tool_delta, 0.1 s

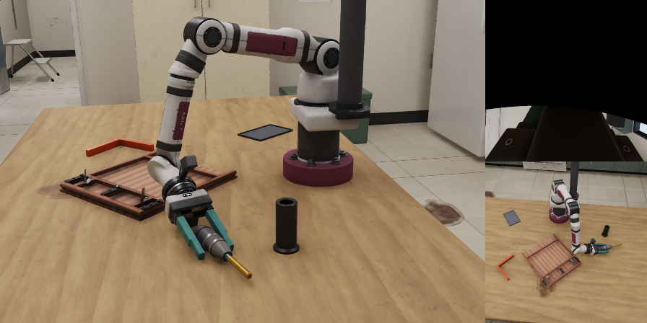R -61 482 922, 45 35 -82, 88 0 48, 46. Camera 1254, -1 33 95, 100 2 0

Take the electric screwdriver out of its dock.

R494500498500500500507
